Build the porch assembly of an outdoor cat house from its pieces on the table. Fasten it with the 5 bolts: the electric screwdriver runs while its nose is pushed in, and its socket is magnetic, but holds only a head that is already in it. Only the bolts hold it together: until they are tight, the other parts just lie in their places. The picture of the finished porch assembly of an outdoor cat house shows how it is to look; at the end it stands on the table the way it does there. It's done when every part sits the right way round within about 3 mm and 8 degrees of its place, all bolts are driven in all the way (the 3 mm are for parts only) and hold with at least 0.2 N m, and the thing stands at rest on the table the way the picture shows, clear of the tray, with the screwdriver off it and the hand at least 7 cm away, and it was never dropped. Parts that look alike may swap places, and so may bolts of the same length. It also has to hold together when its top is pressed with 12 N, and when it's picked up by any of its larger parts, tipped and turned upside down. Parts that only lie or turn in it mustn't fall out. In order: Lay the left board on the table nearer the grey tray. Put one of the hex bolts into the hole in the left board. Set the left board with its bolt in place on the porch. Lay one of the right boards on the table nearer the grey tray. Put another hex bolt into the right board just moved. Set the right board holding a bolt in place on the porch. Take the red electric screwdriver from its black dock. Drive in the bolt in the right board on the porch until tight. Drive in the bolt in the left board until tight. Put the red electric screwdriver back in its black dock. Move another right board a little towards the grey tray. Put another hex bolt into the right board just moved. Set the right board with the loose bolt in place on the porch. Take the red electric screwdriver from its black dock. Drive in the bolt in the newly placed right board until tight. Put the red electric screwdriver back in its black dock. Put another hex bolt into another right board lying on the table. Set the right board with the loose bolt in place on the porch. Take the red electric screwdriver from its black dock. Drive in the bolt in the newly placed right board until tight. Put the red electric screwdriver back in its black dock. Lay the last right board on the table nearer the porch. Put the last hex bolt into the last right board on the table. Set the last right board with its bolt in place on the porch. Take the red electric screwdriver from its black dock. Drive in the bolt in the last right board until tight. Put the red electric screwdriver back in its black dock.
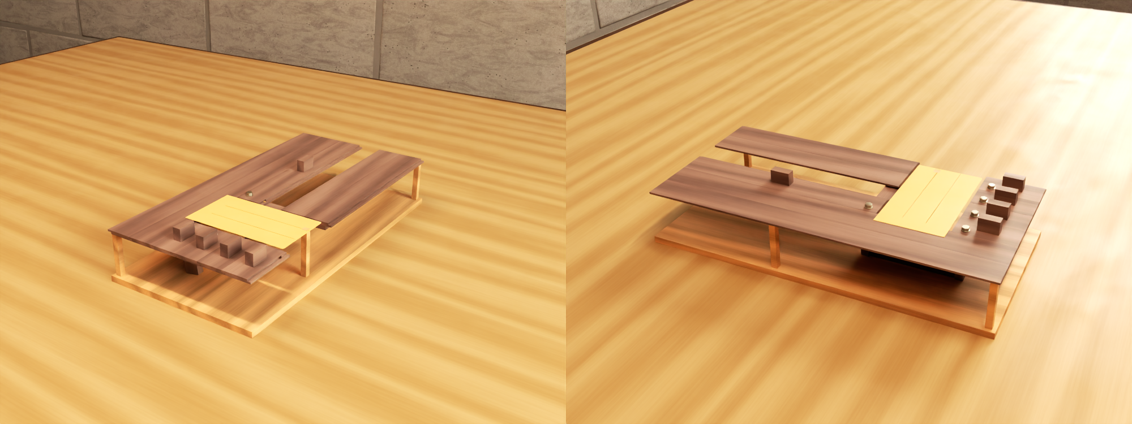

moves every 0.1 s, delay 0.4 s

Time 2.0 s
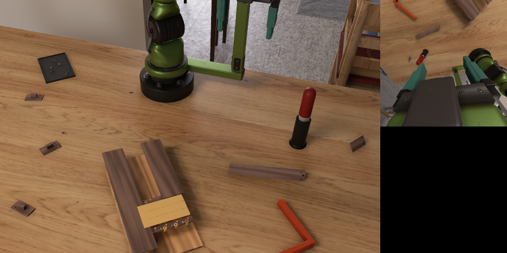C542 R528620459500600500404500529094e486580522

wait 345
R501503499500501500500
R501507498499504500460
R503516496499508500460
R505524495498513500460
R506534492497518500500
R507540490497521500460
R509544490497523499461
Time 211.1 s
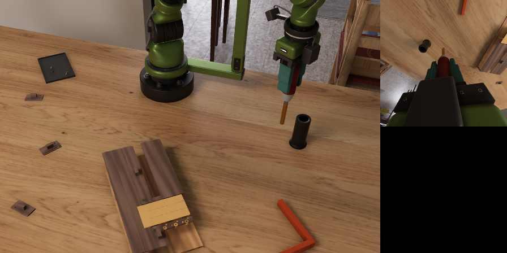C542 R551651447500600500427500432032e494587500

R462504468
R462504468
R463503468
R462503468
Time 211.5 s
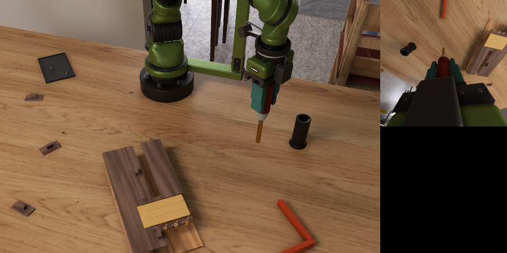C542 R536652435500600501427500432032e491588498

R462504467
R462504467
R463504467
R463504467
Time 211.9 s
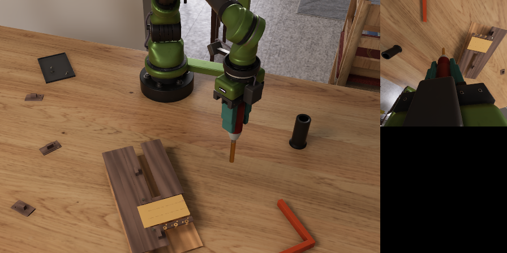C542 R520654421499600501427500432032e487591491

R462504467
R462504467
R462504468
R467506470
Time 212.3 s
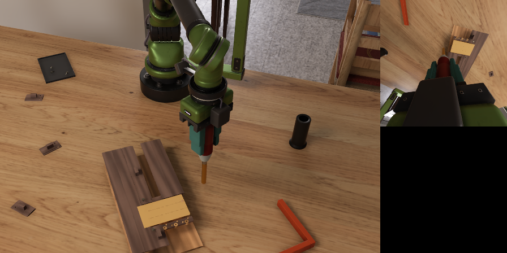C542 R504656406500600501427500432032e483597482

R471508474
R480510482
R488510489
R494508494
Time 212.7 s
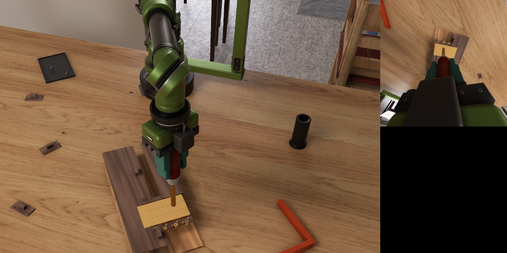C542 R488658393500600501427500432032e480609470

R498506498
hold
hold
hold
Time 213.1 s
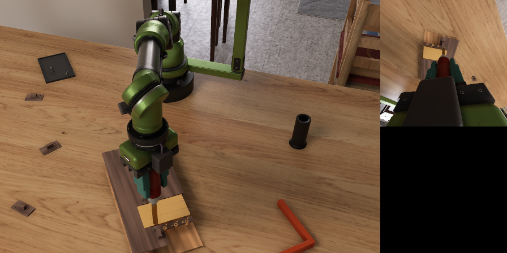C542 R480663385499600501427500432032e478624461

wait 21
R500501500
R499503501
R498504503
R497506503
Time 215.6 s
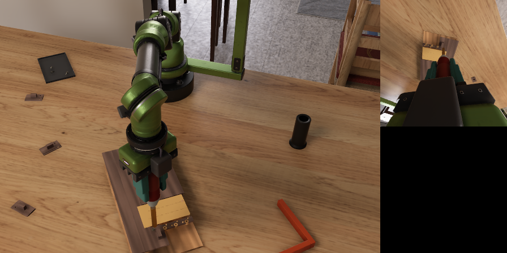C542 R480664385499600500427500432032e478623461

R498506503
R499506502
R500504501
R500504500
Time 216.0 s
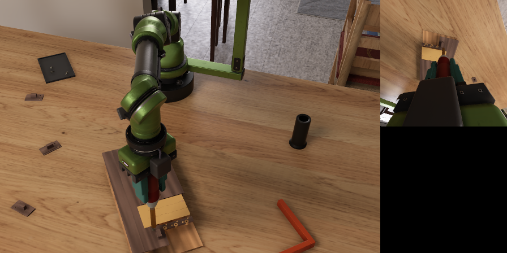C542 R479666386499600500427500432032e477620463

R500503500
R500503500
R500503500
R500504500
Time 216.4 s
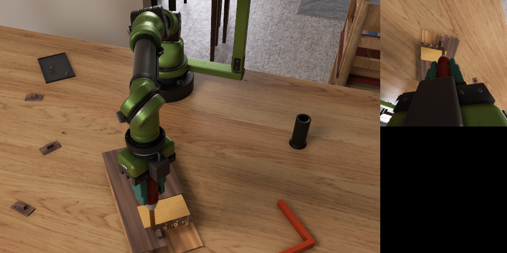C542 R479669387499600500427500432032e476618464

R500504501
R500505501
R500506501
R500506500
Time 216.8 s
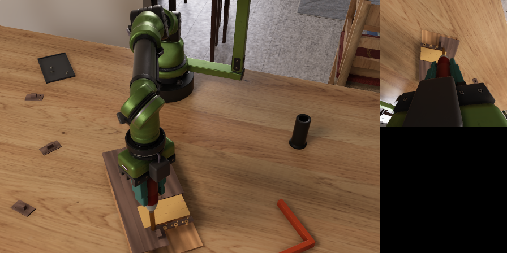C542 R479669387499600500427500432032e476618464

R500506500
R500506500500500500500
hold
hold
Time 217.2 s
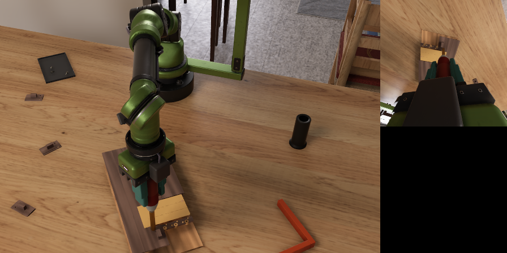C542 R479670387500600500427500432032e475618464

hold
hold
hold
R500505500
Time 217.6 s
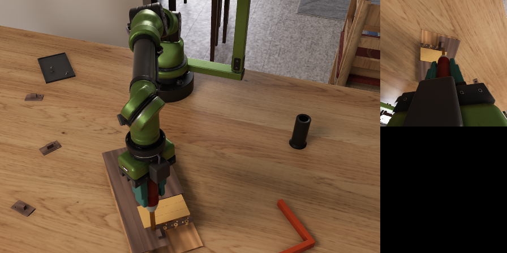C542 R479670387500600500427500432032e475617464

hold
R500505499
hold
hold
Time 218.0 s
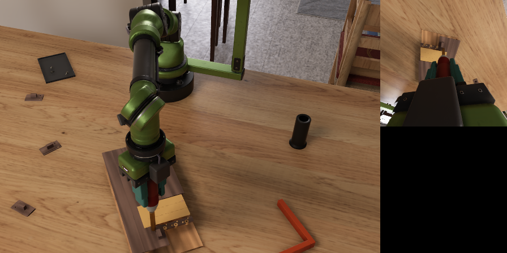C542 R479670387500600500427500432032e475617464

hold
R500505500
hold
hold
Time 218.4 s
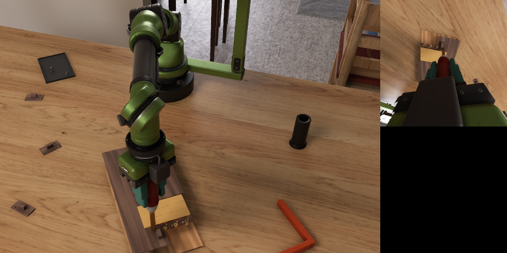C542 R479670387500600500427500432032e475618464

R500505499
hold
hold
hold
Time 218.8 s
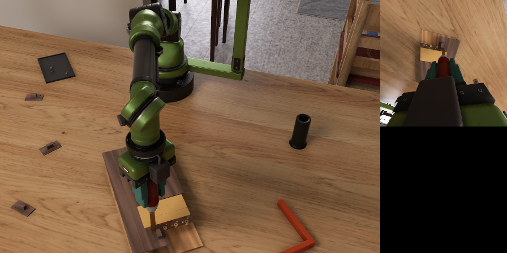C542 R479671387500600500427500432032e475617464

hold
hold
R500505499
hold
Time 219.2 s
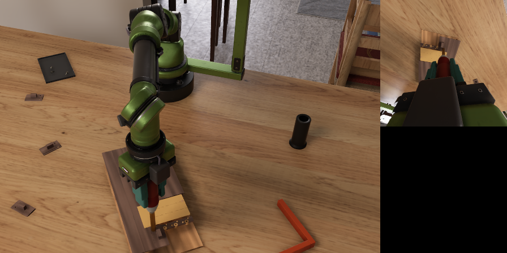C542 R479671387500600500427500432032e475618464

hold
hold
hold
R500505500
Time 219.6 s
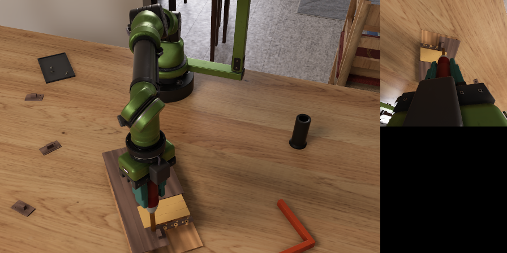C542 R479671387500600500427500432032e475618464

hold
hold
R500505499
hold
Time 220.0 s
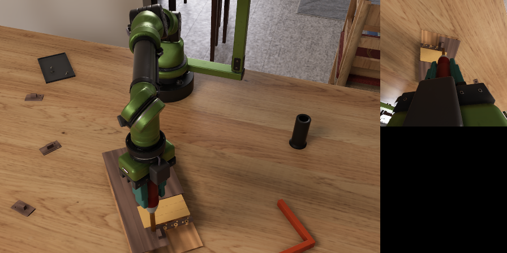C542 R479671387500600500427500432032e475618464

hold
hold
hold
hold
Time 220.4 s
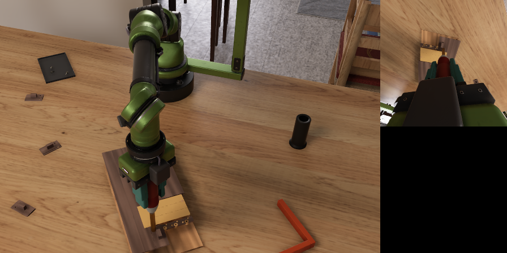C542 R479671387500600500427500432032e475618464

hold
hold
hold
hold
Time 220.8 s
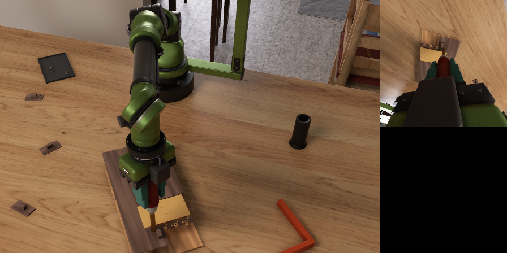C542 R479671387499600500427500431031e475618464

R500503500
R500500500
R499498501498500499500
R498498503496500498500
R497499506493500497500
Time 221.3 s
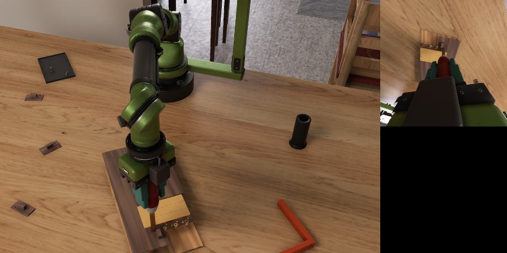C542 R479671387500600500427500432031e475618464

R497499509490500497500
R496500511489500497500
R496500511490500496500e484475528
R495500511490500496500
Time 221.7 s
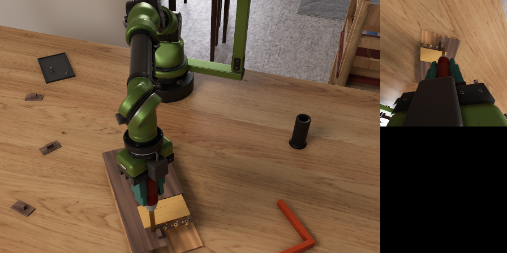C542 R478670388502600496427499432031e474614467

R496501512490500497500
R496502512490500497500
R496502511490500496500
R496502510490500496500
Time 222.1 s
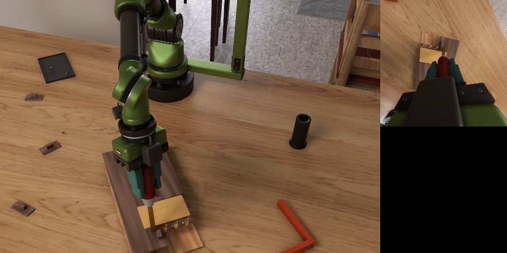C542 R477671393509597478426491433031e465599482

R496502510490500496500
R497501509492500497500
R497500506494500498500
R499498503
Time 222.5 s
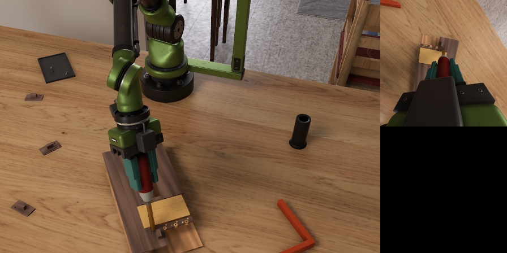C542 R475672397513592464426485435031e463594490

R500497501
hold
hold
R499499500
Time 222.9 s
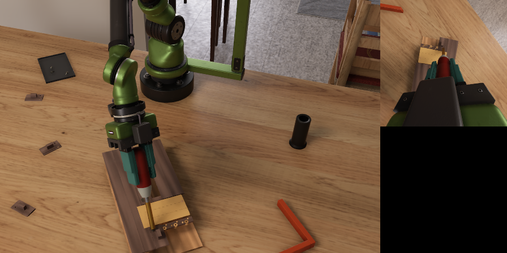C542 R474673400517587454425481437031e460590497

hold
R500499500
hold
hold
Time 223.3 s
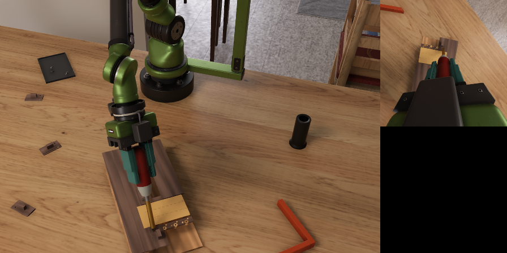C542 R474672400517587454425481437031e461590497

hold
hold
hold
hold
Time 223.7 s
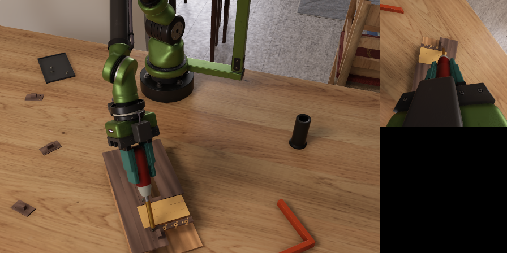C542 R474672400517587454425481437031e460590497

hold
hold
hold
hold
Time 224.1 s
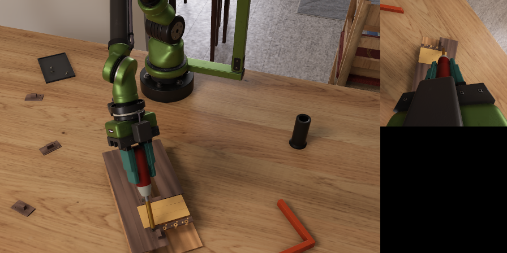C542 R474672400517587454425481437031e460590497

hold
hold
hold
hold
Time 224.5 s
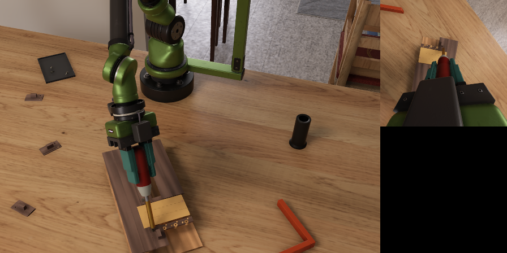C542 R474672400517587454425481437031e460590497

hold
hold
hold
hold
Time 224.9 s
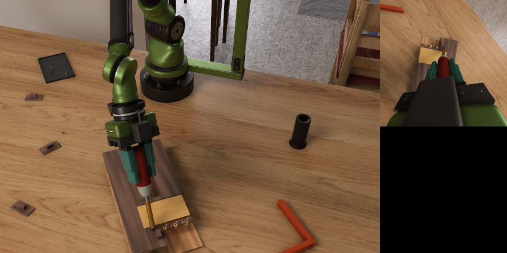C542 R474672400517587454425481437031e460590497

hold
hold
hold
hold
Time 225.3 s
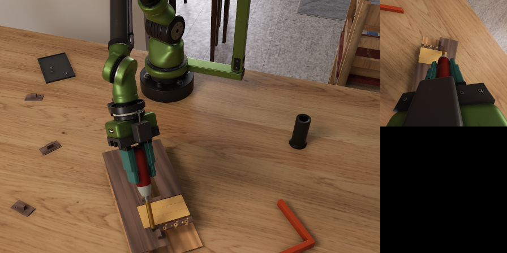C542 R474672400517587454425481437031e460590497

hold
hold
hold
hold
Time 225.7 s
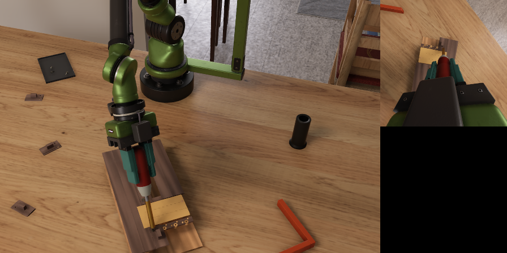C542 R474672400517587454425481437031e460590497

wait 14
R500499500
R500497500
R500494500
R500490500
R499487501502500501500
R499485502507499502500
R499485504513499504500
R499486506519500507500
R499488507522501509500
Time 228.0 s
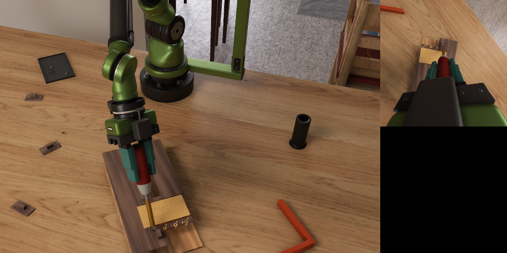C542 R474670400517587454425481437031e461589498

R499491507522501508500
R499495507519500507500
R499502505513500505500
R499506503508500503500
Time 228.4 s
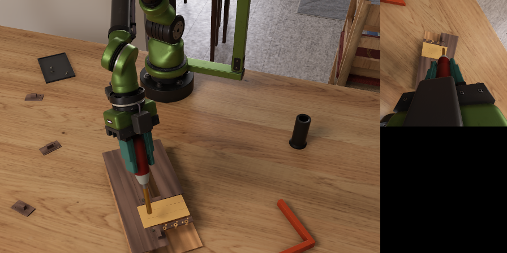C542 R473663402510596475427490433031e465592491

R499506501
R500505500
hold
hold
